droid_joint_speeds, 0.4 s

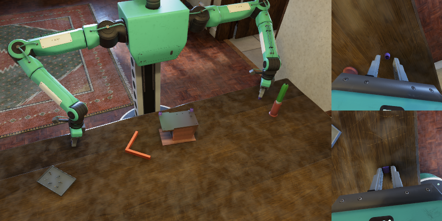R joints 58 90 -91 121 -123 72 -49, 362 -536 20, 0 -29 -96, -100 -1 0, 21. L joints 63 94 -90 111 82 -65 69, 389 561 47, 0 -1 -100, -77 63 0, 32. Torso joints 613. Camera 1303 -425 1096, -65 27 -71, 36 93 2

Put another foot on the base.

[0.10, -0.39, -0.33, 0.09, -0.70, 0.85, 0.56, 0.81, 0.01, 0.01, 0.01, 0.01, 0.01, -0.01, 0.00, 0.70, -0.007]
